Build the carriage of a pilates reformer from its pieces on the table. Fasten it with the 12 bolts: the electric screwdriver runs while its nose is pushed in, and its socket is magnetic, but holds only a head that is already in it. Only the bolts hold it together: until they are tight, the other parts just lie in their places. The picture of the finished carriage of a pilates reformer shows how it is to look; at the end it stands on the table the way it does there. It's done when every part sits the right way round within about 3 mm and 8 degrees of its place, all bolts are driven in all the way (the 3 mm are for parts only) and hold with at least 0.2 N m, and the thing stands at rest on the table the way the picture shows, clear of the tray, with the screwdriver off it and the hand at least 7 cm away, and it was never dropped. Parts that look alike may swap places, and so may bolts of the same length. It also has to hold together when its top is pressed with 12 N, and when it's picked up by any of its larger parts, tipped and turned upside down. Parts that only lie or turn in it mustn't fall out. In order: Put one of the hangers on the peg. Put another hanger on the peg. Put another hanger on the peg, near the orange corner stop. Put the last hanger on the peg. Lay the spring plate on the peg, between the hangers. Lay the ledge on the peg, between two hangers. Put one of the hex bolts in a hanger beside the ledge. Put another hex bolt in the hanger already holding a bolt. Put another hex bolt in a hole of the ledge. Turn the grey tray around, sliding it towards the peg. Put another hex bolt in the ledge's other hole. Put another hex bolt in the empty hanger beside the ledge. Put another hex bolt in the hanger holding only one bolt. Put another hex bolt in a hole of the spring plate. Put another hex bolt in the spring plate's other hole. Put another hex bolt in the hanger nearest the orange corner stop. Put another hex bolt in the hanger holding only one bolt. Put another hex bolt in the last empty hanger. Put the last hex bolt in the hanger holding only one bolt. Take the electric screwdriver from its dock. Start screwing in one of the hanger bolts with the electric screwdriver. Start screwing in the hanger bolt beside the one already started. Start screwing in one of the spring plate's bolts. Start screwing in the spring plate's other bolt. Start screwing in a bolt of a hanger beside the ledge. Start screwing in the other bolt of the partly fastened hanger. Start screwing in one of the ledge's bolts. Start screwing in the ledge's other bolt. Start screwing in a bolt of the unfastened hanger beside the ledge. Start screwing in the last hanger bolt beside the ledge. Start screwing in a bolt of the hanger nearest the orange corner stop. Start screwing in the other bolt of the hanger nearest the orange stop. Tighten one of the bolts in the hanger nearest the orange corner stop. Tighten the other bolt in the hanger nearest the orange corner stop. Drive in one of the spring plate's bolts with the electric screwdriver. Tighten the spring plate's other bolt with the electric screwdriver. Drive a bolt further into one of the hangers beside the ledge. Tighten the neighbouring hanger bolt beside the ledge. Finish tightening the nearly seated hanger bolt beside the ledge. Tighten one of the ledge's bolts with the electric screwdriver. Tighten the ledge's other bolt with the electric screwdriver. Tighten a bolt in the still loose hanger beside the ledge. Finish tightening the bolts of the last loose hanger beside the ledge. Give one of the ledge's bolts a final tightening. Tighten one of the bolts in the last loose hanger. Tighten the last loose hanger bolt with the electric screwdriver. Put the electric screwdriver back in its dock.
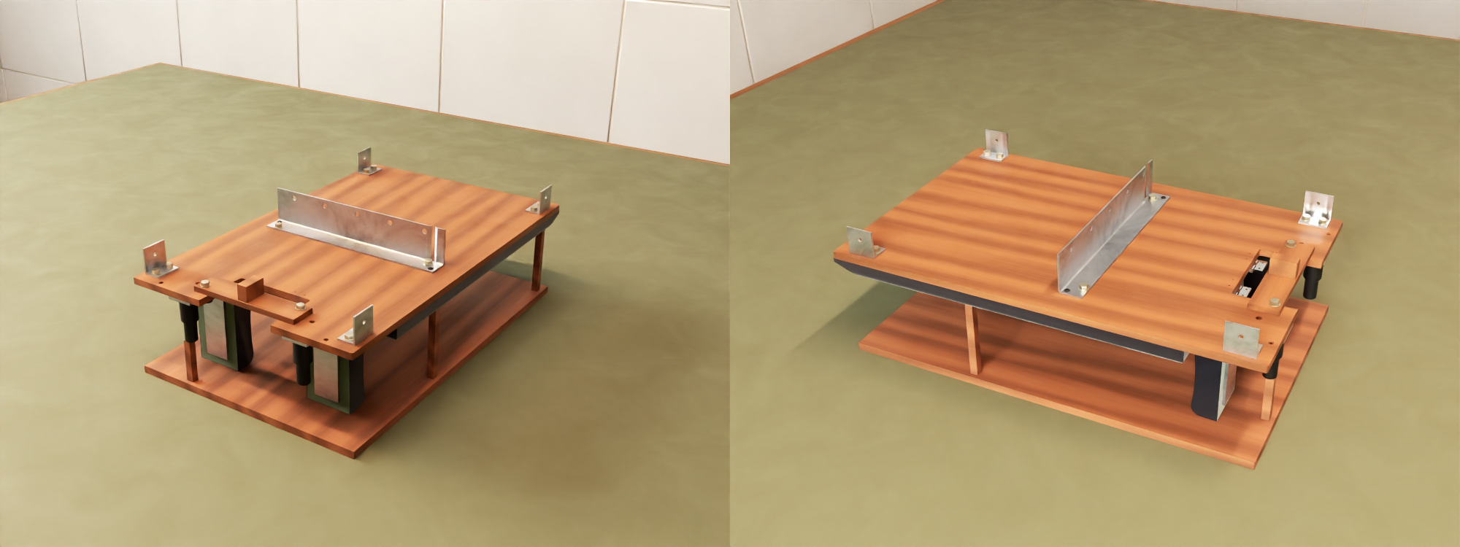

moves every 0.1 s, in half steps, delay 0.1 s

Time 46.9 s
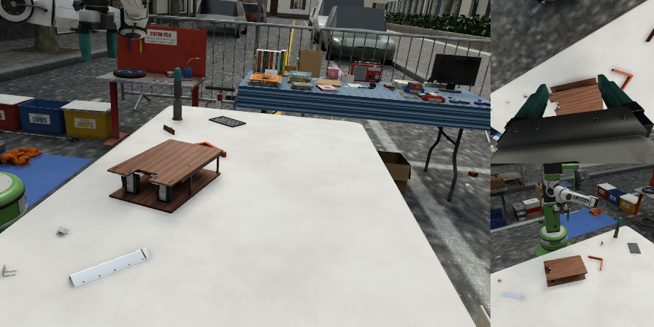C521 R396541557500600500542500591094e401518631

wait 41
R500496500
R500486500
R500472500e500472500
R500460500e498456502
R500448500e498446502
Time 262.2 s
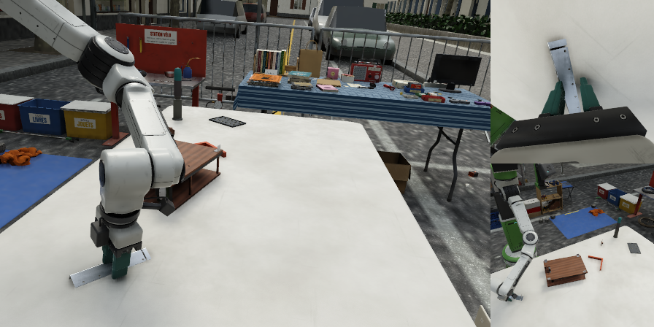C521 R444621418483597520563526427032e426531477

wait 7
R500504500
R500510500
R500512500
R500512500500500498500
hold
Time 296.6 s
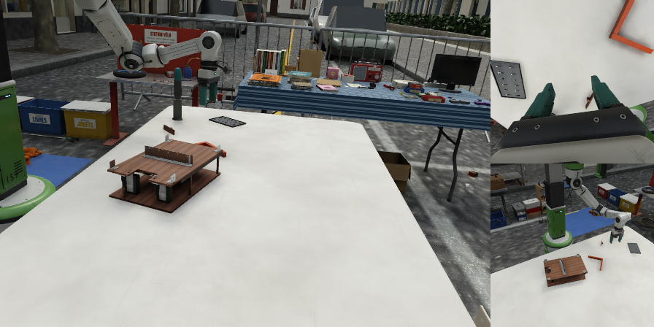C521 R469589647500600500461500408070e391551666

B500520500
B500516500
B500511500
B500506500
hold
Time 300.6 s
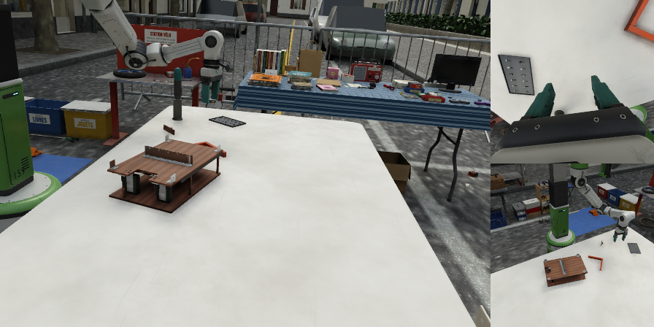C521 R471589657500600500461500408070e393551676

R466512496500514500500
R444522494500522500500
R428528492500528500500e428520496
R423528489500532500500
R419530488500532502500e419510500
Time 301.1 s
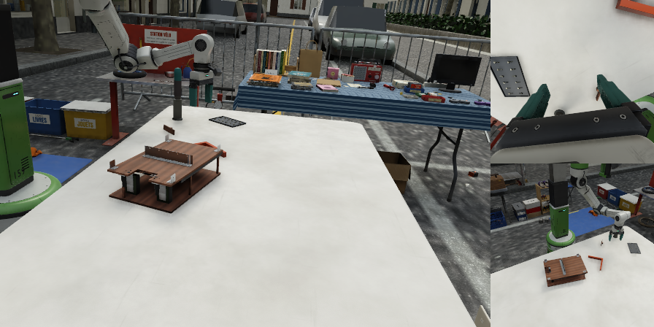C521 R459594656500600501447501415094e381555675

R419530490500532502500
R420530490500532502500
R424528491500532502500e424484515
R434522493498528502500
R450516493498520502500
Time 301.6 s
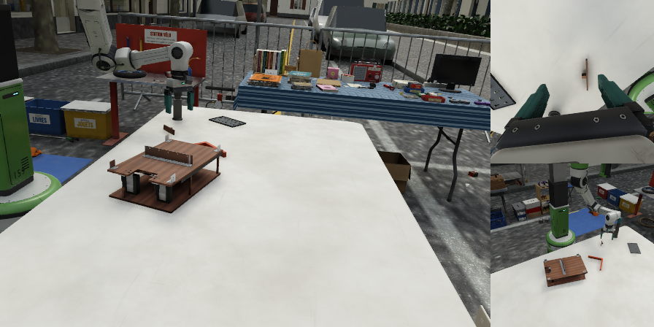C521 R438602653500600501424501435094e359555677

R470510495500510500500
R486504498500504500500
R496500501
hold
hold
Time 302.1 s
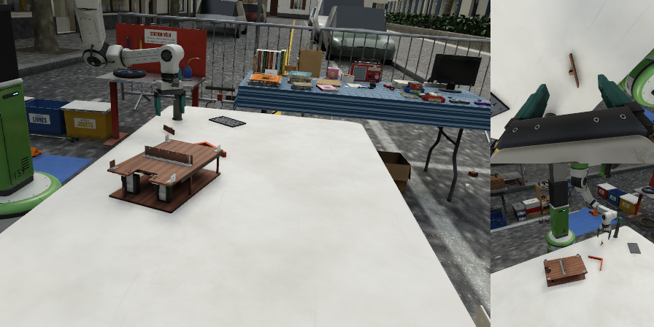C521 R431604653500600500418500443094e352552678

hold
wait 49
R500498500500502500462
R504486503505506495500
R507474505509510485500
R511464508514520476500
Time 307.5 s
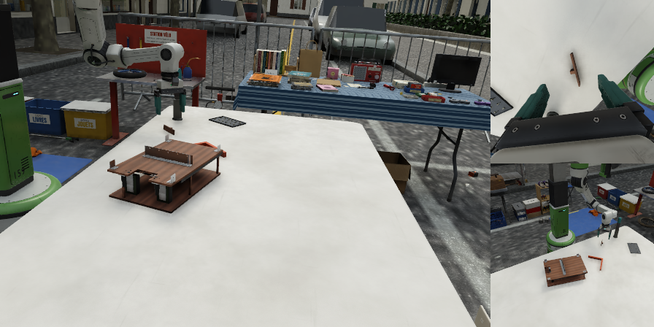C521 R432602653503600502416504446094e352552679

R512458510522528467500
R517456509527534462500
R519458509529538460500
R517462509529542462500
R515464507530544465500
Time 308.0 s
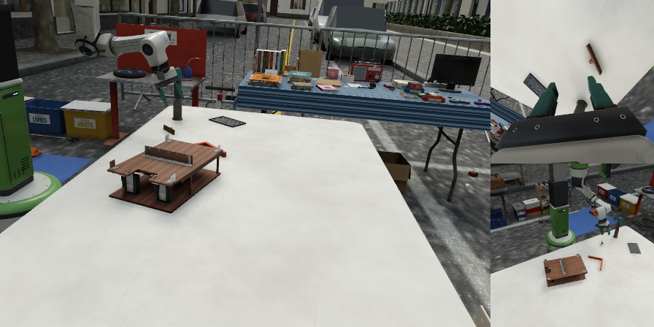C521 R436592655538591518412541477056e343543686

R515462505530546467500
R515462505530546467500e464436534
R513462504532546467500
R512462500532548469500
R512462500531548471500
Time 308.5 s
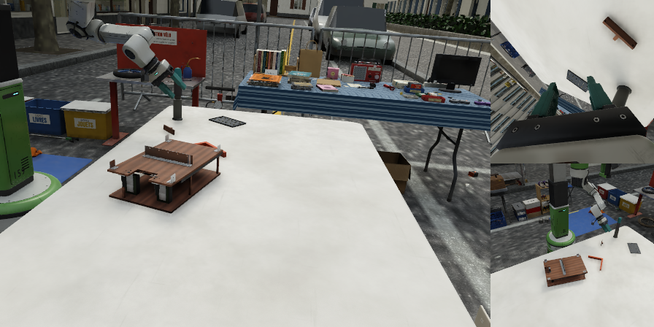C521 R440582657571568517430566529056e332527694

R512464500533548473500
R511464498533550473500
R509464497531550475500
R507466497531550475500
R507466495531552475500
